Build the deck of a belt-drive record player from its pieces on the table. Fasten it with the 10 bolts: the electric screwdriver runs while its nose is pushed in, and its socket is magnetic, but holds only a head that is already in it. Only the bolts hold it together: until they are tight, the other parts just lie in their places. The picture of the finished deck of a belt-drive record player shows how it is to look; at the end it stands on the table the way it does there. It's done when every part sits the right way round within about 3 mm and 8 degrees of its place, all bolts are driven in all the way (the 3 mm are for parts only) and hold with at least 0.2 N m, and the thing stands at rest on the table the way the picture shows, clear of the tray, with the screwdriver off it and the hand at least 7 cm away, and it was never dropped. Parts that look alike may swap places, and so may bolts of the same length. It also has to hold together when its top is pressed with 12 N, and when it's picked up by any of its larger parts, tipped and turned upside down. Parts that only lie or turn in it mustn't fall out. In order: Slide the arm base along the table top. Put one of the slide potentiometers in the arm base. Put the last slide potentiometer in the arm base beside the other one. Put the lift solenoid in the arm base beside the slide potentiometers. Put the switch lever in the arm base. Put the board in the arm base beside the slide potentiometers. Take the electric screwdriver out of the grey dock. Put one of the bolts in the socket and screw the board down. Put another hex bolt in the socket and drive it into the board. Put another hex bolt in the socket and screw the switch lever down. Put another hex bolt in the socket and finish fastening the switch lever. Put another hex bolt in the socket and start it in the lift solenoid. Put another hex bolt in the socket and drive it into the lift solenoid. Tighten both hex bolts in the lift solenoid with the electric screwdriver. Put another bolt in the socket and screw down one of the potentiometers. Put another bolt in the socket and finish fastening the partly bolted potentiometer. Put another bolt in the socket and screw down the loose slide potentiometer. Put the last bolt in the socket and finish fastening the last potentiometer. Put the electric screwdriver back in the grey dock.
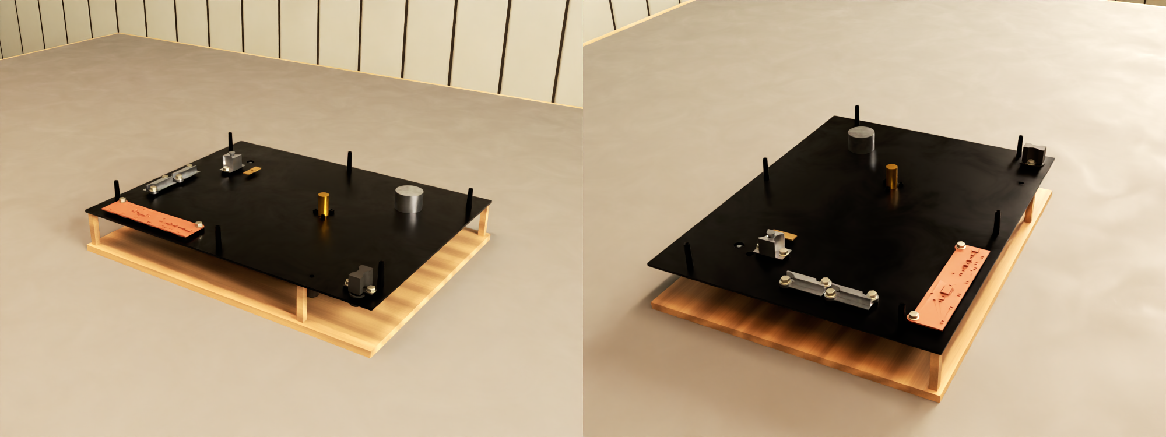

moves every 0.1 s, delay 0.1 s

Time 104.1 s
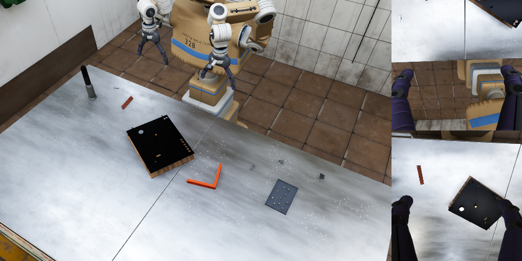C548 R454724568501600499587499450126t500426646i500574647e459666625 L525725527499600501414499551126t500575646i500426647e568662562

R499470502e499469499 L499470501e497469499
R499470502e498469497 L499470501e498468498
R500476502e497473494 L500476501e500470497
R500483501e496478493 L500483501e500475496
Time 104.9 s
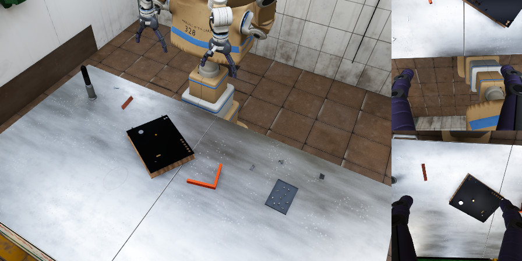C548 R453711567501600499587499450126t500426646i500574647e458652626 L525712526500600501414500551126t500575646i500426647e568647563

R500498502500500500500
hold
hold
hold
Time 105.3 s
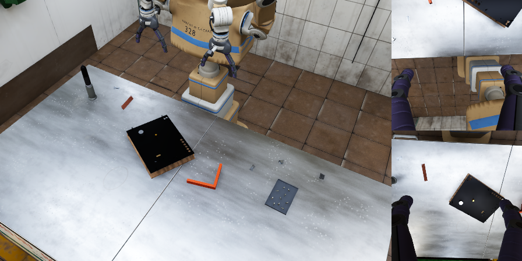C548 R454710567501600499587499450126t500426646i500574647e458652626 L525712527500600501414499551126t500575646i500426647e568647563

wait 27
B500499495
B500497482
B500494465
B500491450
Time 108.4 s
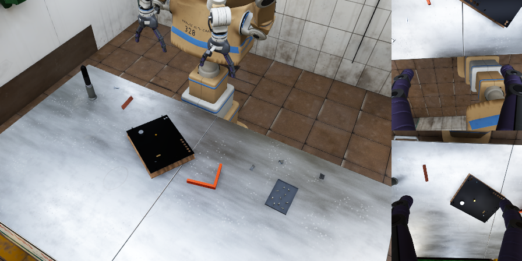C548 R451710570501600500585499447126t500426646i500574647e456652630 L520712527500600501416499554126t500575646i500426647e562647561

B500490442
B500489439
B500490447
R502499502 B500493461
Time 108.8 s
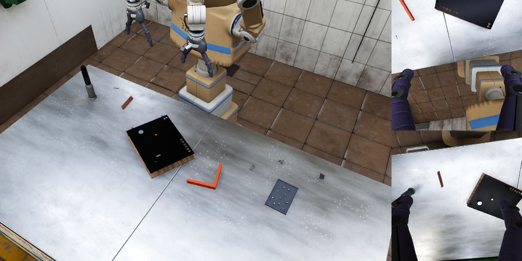C548 R435710586501600499575498434126t500426646i500574647e452652643 L497712531500600501426500567126t500575646i500426647e545647558

B500496478
B500498487
B501497478
B503494462
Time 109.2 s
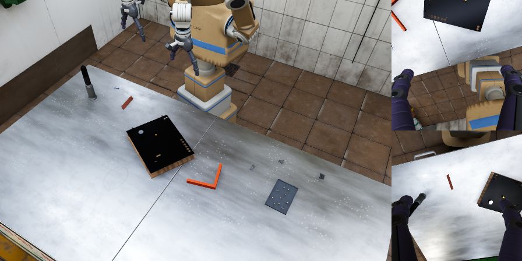C548 R431710593501600499570499429126t500426646i500574647e451652649 L488712534500600501431500572126t500575646i500426647e538647557

B504492449
B504491441
B504491441
B504492449
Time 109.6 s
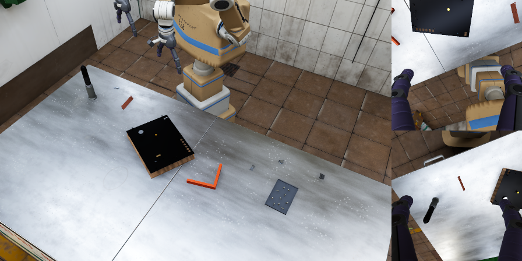C548 R419711608501600499558498419126t500426646i500574647e448652661 L467712541500600501443500582126t500575646i500426647e519647556

B503494463
B502497481
hold
hold
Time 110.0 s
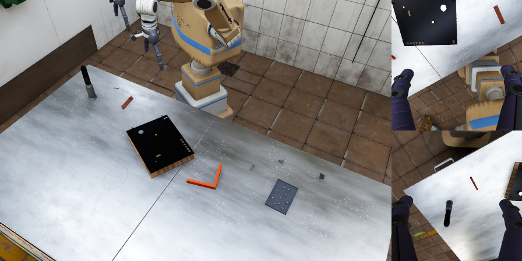C548 R414710618501600499551498414126t500426646i500574647e448652666 L456712547500600500450500587126t500575646i500426647e512647557

hold
hold
hold
hold
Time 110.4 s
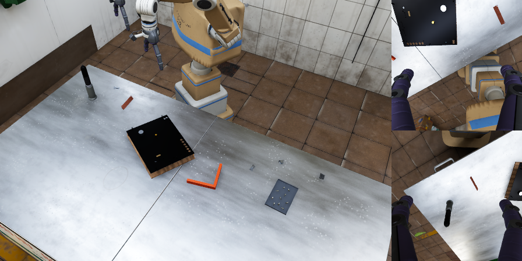C548 R415710617501600499551499414126t500426646i500574647e448652666 L456712547500600501450499587126t500575646i500426647e512647557

hold
hold
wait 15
L500501500t500498501i500502501
L499507496499500501500t500495502i500508503
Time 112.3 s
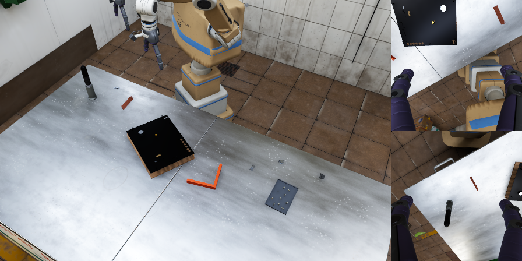C548 R415710617501600499551499414126t500426646i500574647e448652666 L456712546500600501450499587126t500574646i500426647e512647557

L497515489t500489504i500517505e501505489
L495524481499500502500t500480505i500532506
L493531474498500503500t500481504i500530504
L492535472498500504500t500475501i500539498
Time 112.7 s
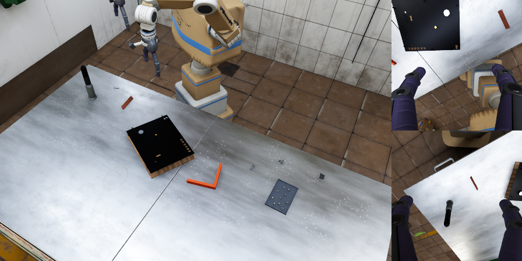C548 R414710617501600499551499414126t500426646i500574647e447652666 L454722538498600499450500587084t500555652i500454653e511651549

L492537473498501504500t500484499i500523497
L492538473498501504500t500518494i500475494e494528471
L491537473497500504500t500507495i500479496
L491537472497500504500t500513496i500472496e492531474
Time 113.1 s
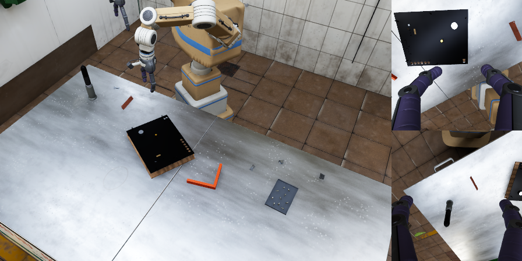C548 R415710617501600499551499414126t500426646i500574647e448652666 L449739526493600497451499587083t500555648i500455650e509661538

L491537472497500504500t500494498i500497497
L493536472497500504500t500506499i500490499e495532478
L494536472497501504500t500502499i500497499
L495537470497501504500e495536482
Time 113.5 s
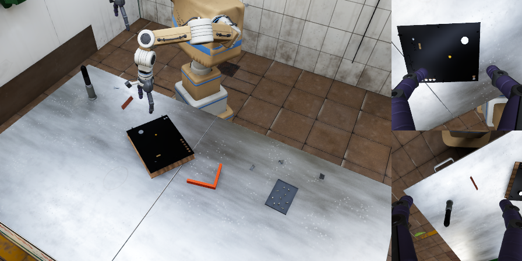C548 R414710617501600499551499414126t500426646i500574647e447651666 L446755514488599494451500587094t500556646i500445647e507674529

L494537470497500504500t500495500
L494538469497500504500t500490500i500508500e494536487
L494538470497500504500t500484500i500518501
L493538472498500504500t500477498i500533498
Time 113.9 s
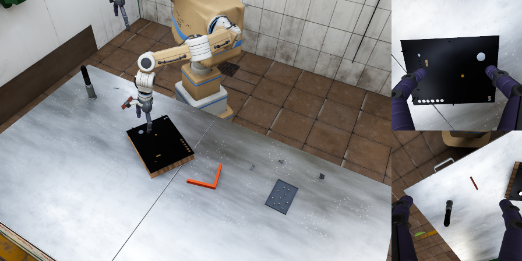C548 R415710617501600499551499414126t500426646i500574647e447651666 L442772500484598491451500587077t500546646i500452647e504688524

L493537473497501504500t500478497i500532495
L493534475497501504500t500508500i500492499
L495529477497500504500i500480501
L496521483i500479502
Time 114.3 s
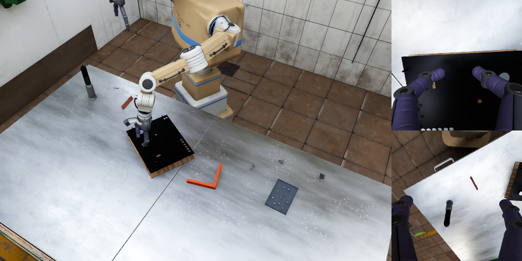C548 R414710617501600499551499414126t500426646i500574647e447651666 L439787489479597489452500588062t500542646i500463646e499700524

L497512490
hold
hold
L501498502499500501500
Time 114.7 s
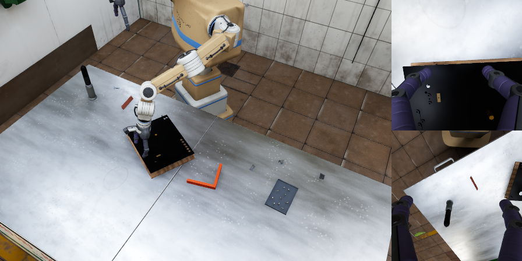C548 R414710617501600499551499414126t500426646i500574647e447651666 L438791486478597488452500588075t500546646i500454647e497704525

hold
hold
hold
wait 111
L499501503
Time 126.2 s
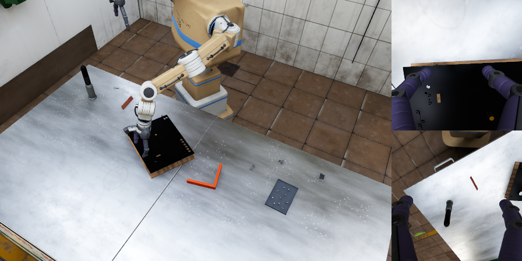C548 R414710617501600499551499414126t500426646i500574647e447651666 L438791486478597488452500588075t500546646i500454647e498704524

L494508505500498500500
L489516506
L487521507500498501500
L488521506500499501500
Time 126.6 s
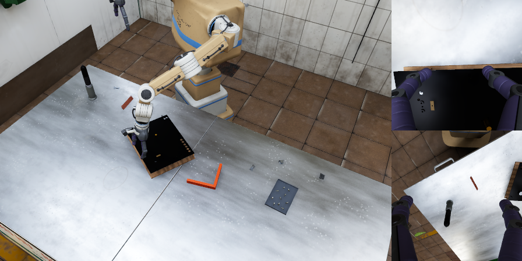C548 R414710617501600499551499414126t500426646i500574647e447651666 L434798488478597488450499587075t500547646i500454647e492711529

L494518503499501500500
L500513503499499500500
L505507505501493501500
L510501507502489502500
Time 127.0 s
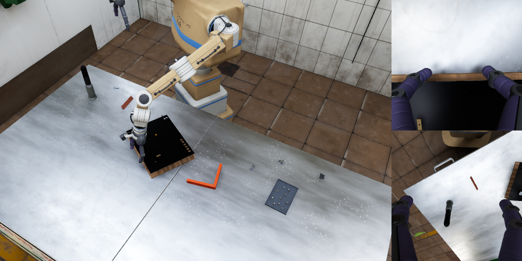C548 R414710617501600499551499414126t500426646i500574647e447651666 L432804488478597488446499584075t500547646i500454647e489717532

L513499510502489502500
L519500514502493501500
L523500518501500499500
L526500520499506498500
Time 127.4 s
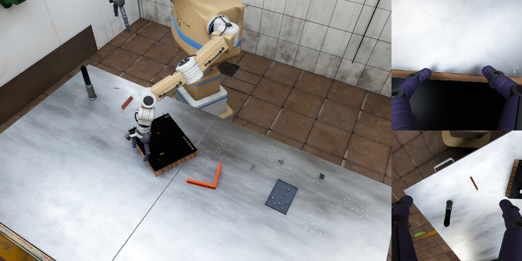C548 R414710617501600499551499414126t500426646i500574647e447651666 L438804492477596487440497580076t500547646i500453647e499712524

L526500520499509498500
L525499518499508499500
L521498515499506499500i500501500
L516498511500504499500
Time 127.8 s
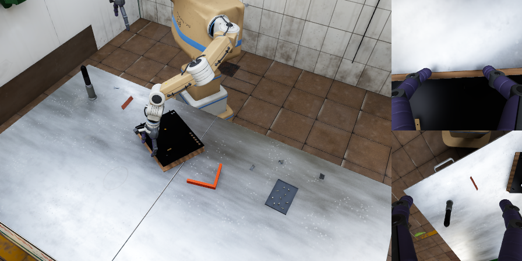C548 R414710617501600499551499414126t500426646i500574647e447651666 L446804498477596487449500586077t500547646i500454647e509708518

L510499507
hold
hold
Lt500498501
hold
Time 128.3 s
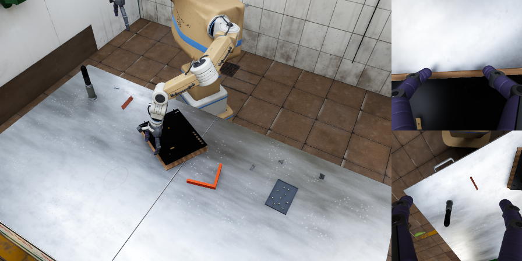C548 R414710617501600499551499414126t500426646i500574647e447651666 L448804500477596488450499587076t500547647i500454647e511707517

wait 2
Lt500502500i500497500
L501496501t500505499i500495500
L498491499t500505499
L497480499t500504499
L499470500
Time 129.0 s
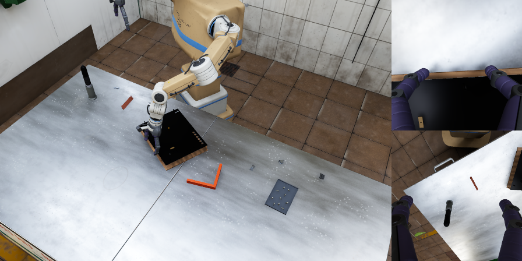C548 R415710617501600499551499414126t500426646i500574647e447651666 L448801499477597488451499587085t500552646i500450647e510706517

L500469501t500500501
L500476502t500499501
L500485502t500499500
L500493502
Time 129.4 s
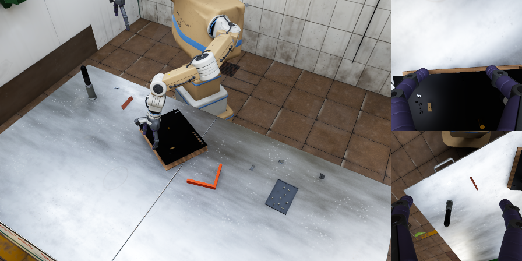C548 R415710617501600499551499414126t500426646i500574647e447651666 L447791499477597488451499587085t500552646i500449647e512700517

hold
hold
hold
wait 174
B500496500
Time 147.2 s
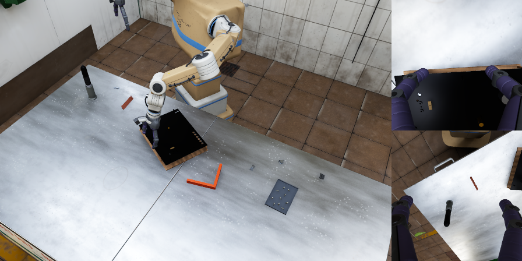C548 R414710617501600499551499414126t500426646i500574647e447651666 L447791499477597488451499587085t500552646i500449647e512700517

B502488500
B503476500
B505463501
B506453501
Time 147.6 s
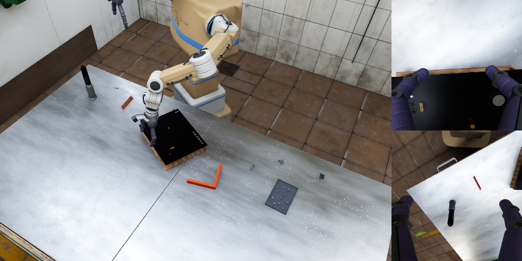C548 R409710625501600499551499414126t500426646i500574647e441651674 L442791506477597488451499587085t500552646i500449647e506700525

B507444501
B508440501
B508437501
B508436500
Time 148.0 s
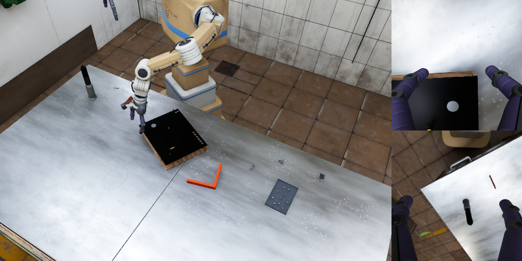C548 R393710645501600499551498414126t500426646i500574647e426651694 L427790526477597488450499587085t500552646i500449647e491700545

B508436500
B508442501
B507448501
B505459500
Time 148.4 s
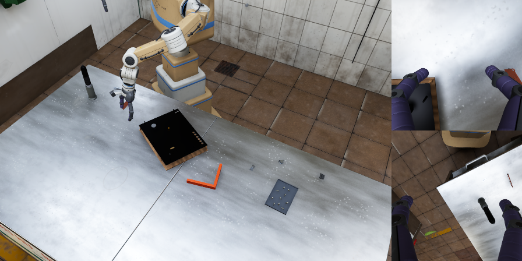C548 R378710665501600499551498414126t500426646i500574647e411651713 L411790547477597487450500587085t500552646i500449647e476700565

L503499499500500500500 B504470500
B502483500
hold
hold
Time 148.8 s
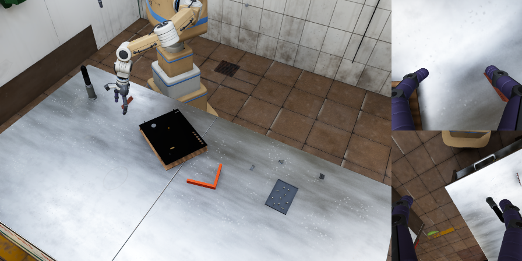C548 R373710672501600499551498414126t500426646i500574647e406651720 L406790553478597487450500587085t500552646i500449647e471700571

L501499500
hold
hold
hold
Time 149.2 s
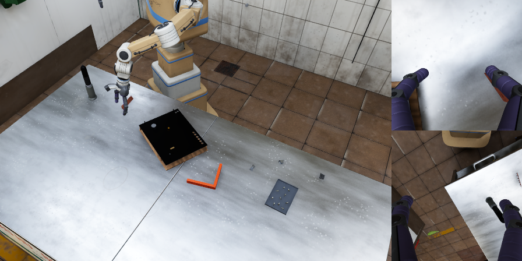C548 R373710671501600499551499414126t500426646i500574647e406651720 L406791553478597488450500587085t500552646i500449647e471700571

hold
hold
hold
hold
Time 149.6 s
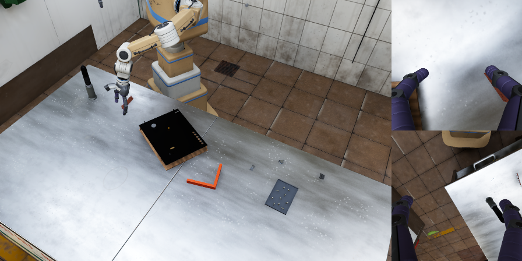C548 R373710671501600499551499414126t500426646i500574647e406651720 L407791553478597488450500587085t500552646i500449647e471700571

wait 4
Lt500501500i500499500
Lt500506502i500494501
Lt500512502i500486501
Lt500516501i500481500
Lt500515499i500483499
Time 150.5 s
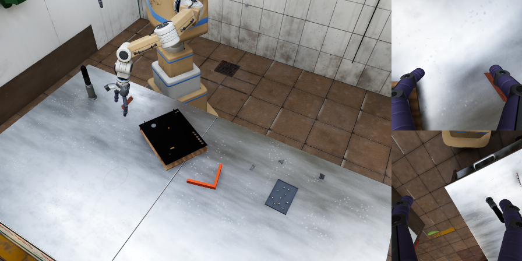C548 R373710671501600499551499414126t500426646i500574647e406651720 L407791553478597488450500587111t500564648i500436648e471700571

hold
Lt500506498
Lt500502499
hold
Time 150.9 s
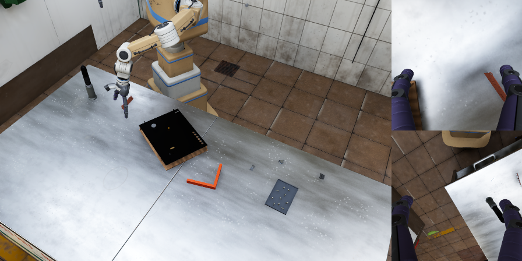C548 R373710671501600499551499414126t500426646i500574647e406651720 L407791553478597488450500587126t500574646i500425647e471700571

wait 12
L500498502t500497500i500504500
L498498509501496500500t500494502i500508503
L496498519503491499500t500488504i500518505
L492498530505486499500t500478504i500532505
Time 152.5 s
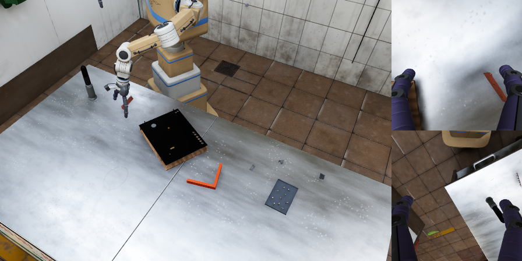C548 R373710671501600499551499414126t500426646i500574647e406651720 L406790555478597488447499585122t500570647i500431648e470700572

L489498538506481498500t500475503i500538502
L487498544506478497500t500477501i500536498
L486499548507477497500t500482498i500526495
L485499550507476497500t500482494i500523488
